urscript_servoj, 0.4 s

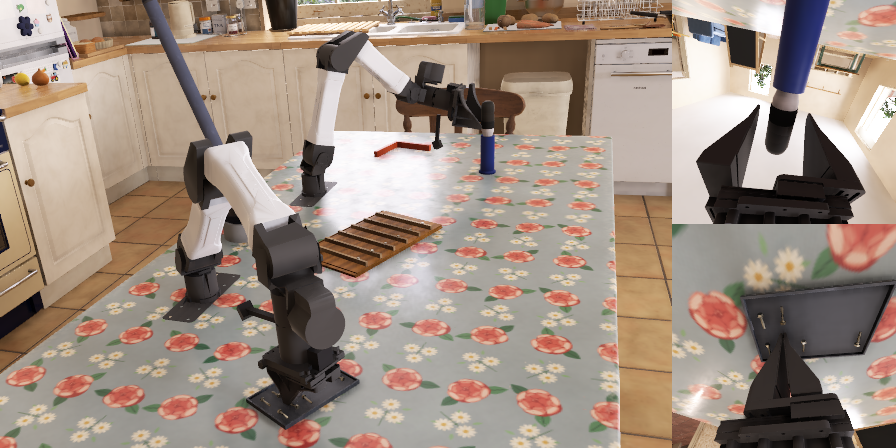R joints -40 43 70 65 89 -19, 369 -579 775, 4 -2 -100, 36 93 0, 2. L joints -47 16 118 -26 33 -15, 478 547 899, 97 -19 -17, 19 98 0, 60. Camera 767 -1321 1389, -34 86 -38, 94 34 -7
servoj([-0.7054, 0.7427, 1.2206, 1.1385, 1.5582, -0.3389]) # right
rq_move(249) # right
servoj([-0.8166, 0.2752, 2.0554, -0.4485, 0.5836, -0.2641]) # left
rq_move(50) # left

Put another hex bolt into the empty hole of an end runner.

rq_move(255) # right
servoj([-0.9121, 0.1997, 2.1275, -0.4040, 0.4954, -0.3268]) # left
rq_move(51) # left
